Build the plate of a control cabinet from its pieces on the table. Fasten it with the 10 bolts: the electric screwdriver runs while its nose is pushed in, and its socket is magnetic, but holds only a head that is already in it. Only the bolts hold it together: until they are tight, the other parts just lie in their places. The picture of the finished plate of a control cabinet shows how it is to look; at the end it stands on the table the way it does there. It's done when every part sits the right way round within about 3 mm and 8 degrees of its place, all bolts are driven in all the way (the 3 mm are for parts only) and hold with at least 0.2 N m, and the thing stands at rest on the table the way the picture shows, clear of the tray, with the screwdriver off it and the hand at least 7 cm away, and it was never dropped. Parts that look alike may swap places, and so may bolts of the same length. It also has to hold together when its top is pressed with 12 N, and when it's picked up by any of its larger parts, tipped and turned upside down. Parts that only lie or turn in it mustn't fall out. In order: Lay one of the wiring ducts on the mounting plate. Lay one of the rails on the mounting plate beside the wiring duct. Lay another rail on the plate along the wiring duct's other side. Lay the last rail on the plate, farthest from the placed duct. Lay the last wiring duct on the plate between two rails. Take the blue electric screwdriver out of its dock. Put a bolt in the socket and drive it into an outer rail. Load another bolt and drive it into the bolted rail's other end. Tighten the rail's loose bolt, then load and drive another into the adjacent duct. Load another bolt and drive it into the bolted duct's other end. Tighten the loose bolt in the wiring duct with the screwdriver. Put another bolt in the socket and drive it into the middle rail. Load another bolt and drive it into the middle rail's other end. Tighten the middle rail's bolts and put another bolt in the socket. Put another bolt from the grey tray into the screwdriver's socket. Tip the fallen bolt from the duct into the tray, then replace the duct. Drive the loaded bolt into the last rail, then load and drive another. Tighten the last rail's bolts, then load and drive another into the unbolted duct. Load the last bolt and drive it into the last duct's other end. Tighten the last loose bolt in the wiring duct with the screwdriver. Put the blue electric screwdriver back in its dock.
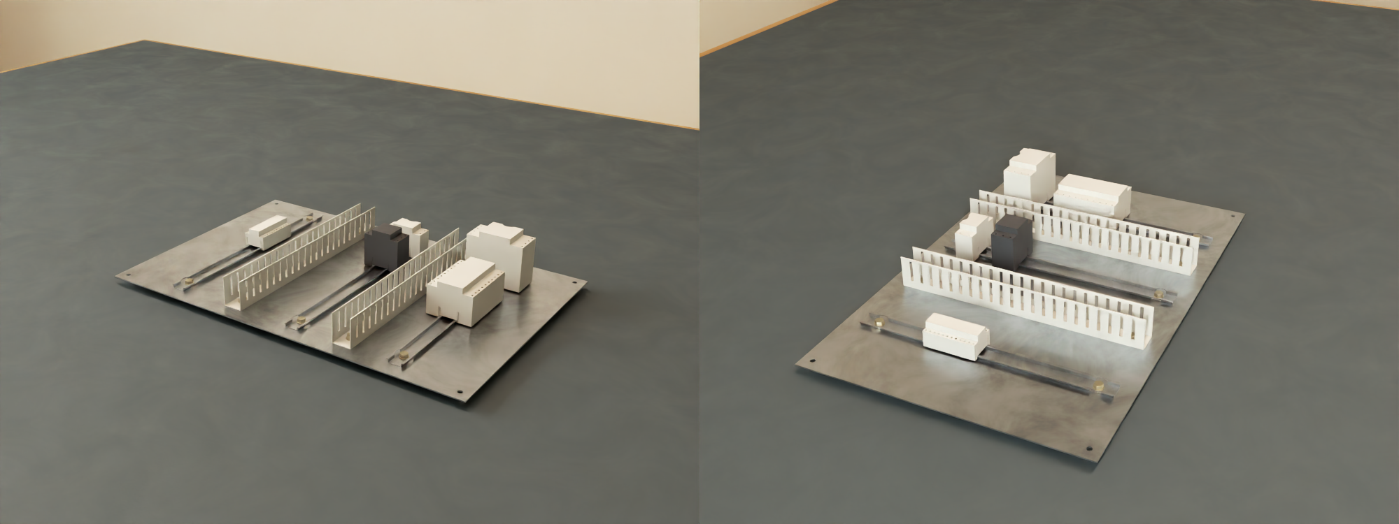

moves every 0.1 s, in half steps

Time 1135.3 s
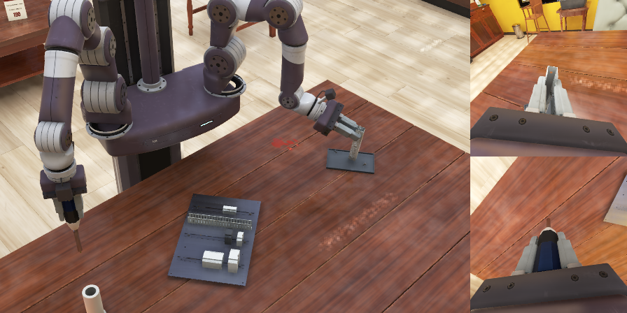C539 R405753501500600500597500523032e410652555 L594768600587537468455535418015e533678622

hold
L502498501499500502500
L508498498502500505500
L517498494504500514500
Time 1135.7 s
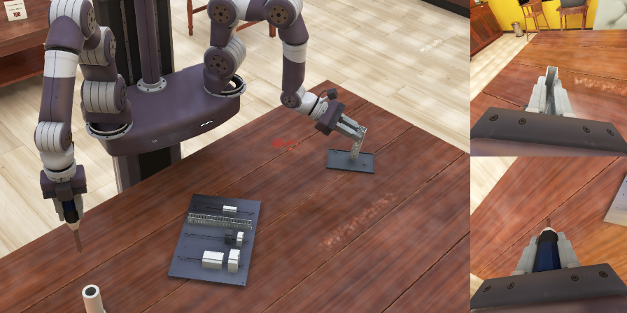C539 R405753501500600500597500523032e410652555 L595768600587538468454535418015e533678622

L525498491508500523500
L531496490511500529500
L535496487513500535500
L536498488512500536500
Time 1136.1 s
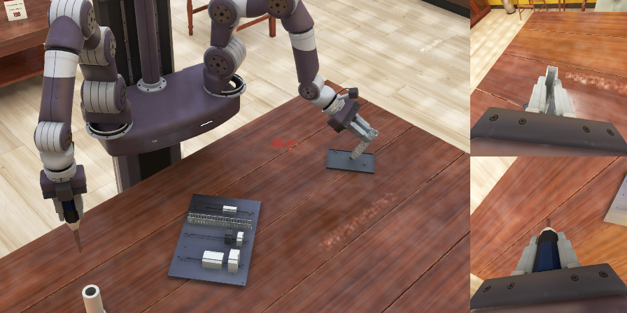C539 R405753501500600500597500523032e410652555 L602768596575560472447530421015e532671622

L536502488512500536500
L535506490514500537500
L533508491515500535500
L529508493514500533500
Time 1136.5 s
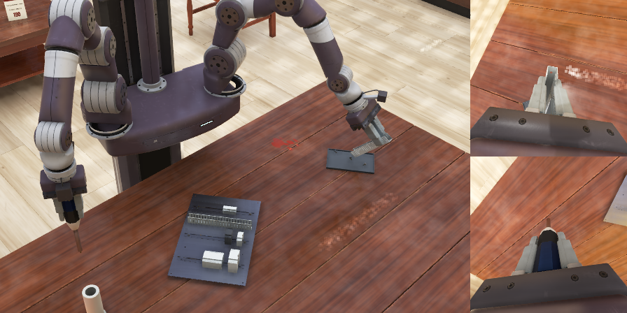C539 R405753501500600500597500523032e410652555 L610770594557580479440523423015e536668621

L525508491510500528500e545498484
Re501504503 L522510494509500525500e554496481
L522514494509500525500
L523520495511500529500
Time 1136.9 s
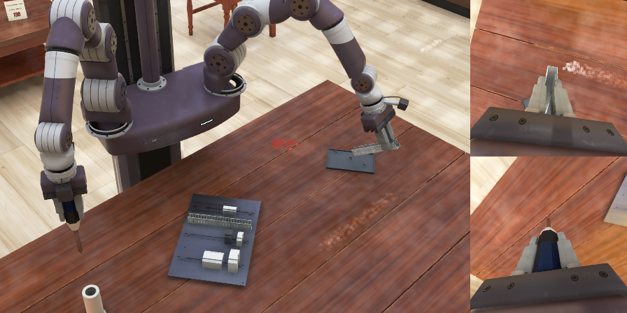C539 R405753501500600500597500523032e410653555 L615773592539591485436516425015e546669617

L519508490511502529500
L505508487512506527500
L485502482511514522500
L462496477510522515500
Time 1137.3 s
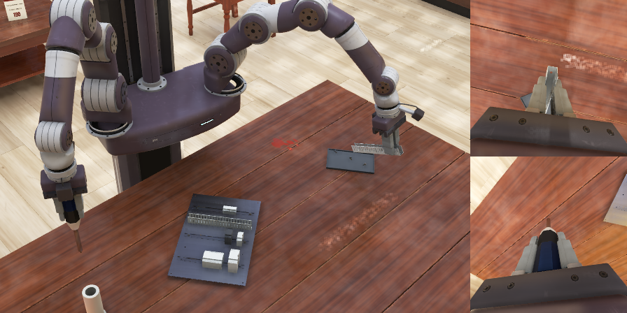C539 R405753501500600500597500523032e410653555 L616774589523597491430510429015e552675614

L441494470510530508500
L428492465508534502500
L422494464508536502500
L423494467508538502500
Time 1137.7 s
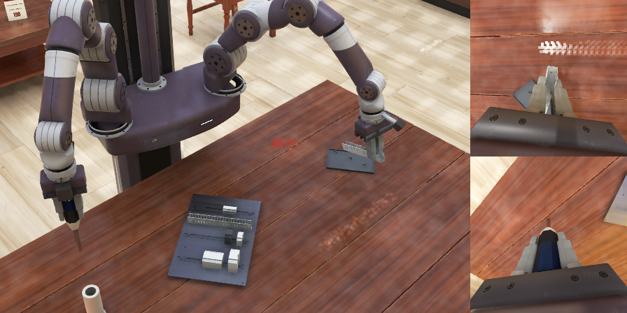C539 R405753501500600500597500523032e410653555 L602773582518598493415512448015e545671610

L424494468508538502500
L423496467506538501500
L423498465506538501500
L423500467508538502500
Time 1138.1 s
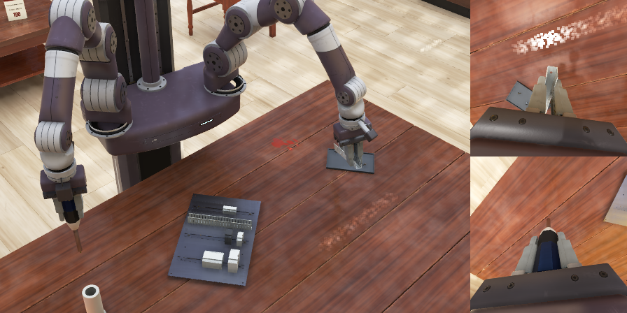C539 R405753501500600500597500523032e410653555 L584773574516599495404515478015e537666606

L423500467508538502500
L423500467506538501500
L423500467506538501500
L425500466507538499500
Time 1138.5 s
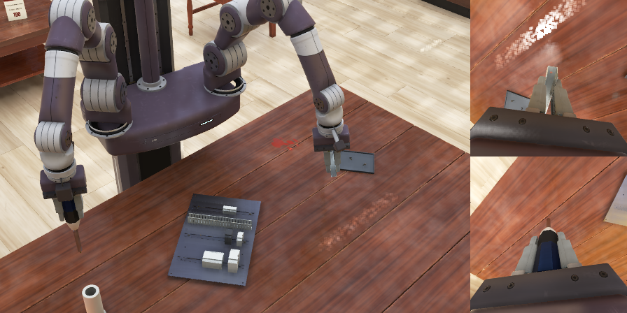C539 R405753501500600500597500523032e410653555 L568773566515599496401515506015e529664601

L425502466507536499500
L423506465506536501500
L423506465506538501500
L425506466507538499500
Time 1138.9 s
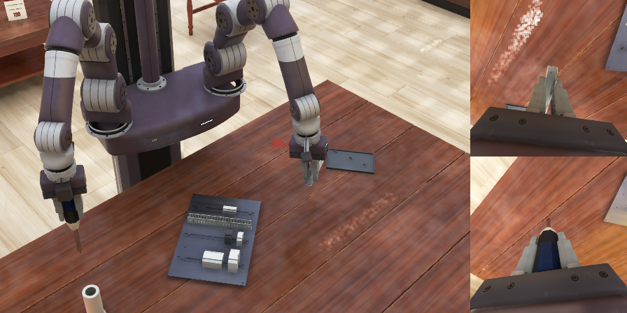C539 R405753501500600500597500523032e410653555 L552774558515599498407515533015e521663596

L424506468505538498500
L425506466505538498500
L425506466507538499500
L423508465507538499500
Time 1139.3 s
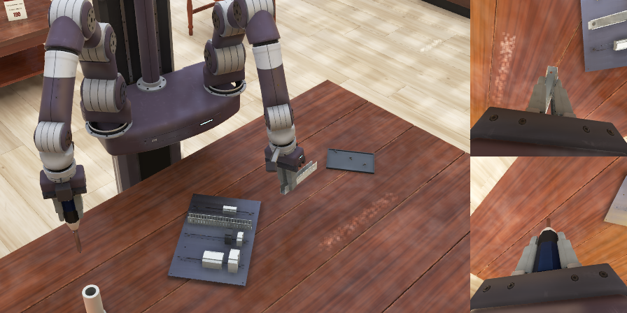C539 R405753501500600500597500523032e410653555 L536776551517599499420514558015e512664591

L421508466504538500500
L419508465504538500500
L421508466507538499500
L423510465505538498500
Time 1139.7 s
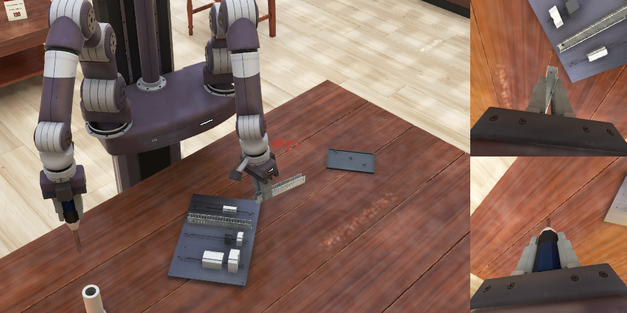C539 R405753501500600500597500523032e410653555 L520777543518598499440512579015e503666586

L426510464505538498500
L426512464505538498500
L424512463506536497500
L423512465506536497500
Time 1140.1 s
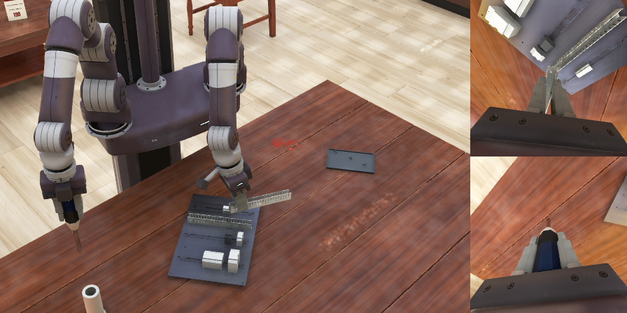C539 R405753501500600500597500523032e410653555 L504780535521598499463509593015e494670581

L423512465505538498500
L425514461505538498500
L425514461504538497500
L426514464505538496500
